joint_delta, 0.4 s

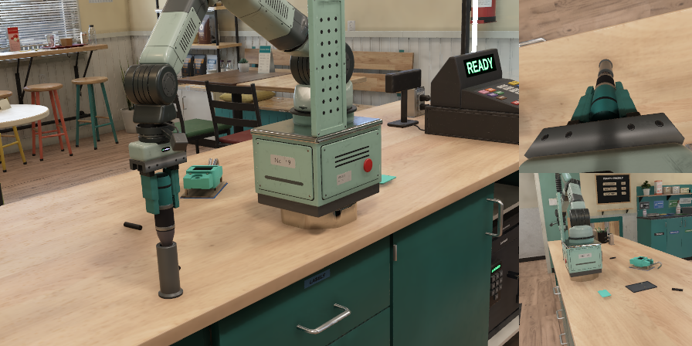R joints -84 49 19 86 -20 48 110, -58 522 182, 0 0 -100, 1 100 0, 36. Camera -1038 1251 552, 68 -69 -26, -72 -69 -5

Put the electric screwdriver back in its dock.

R499508497499498493499464
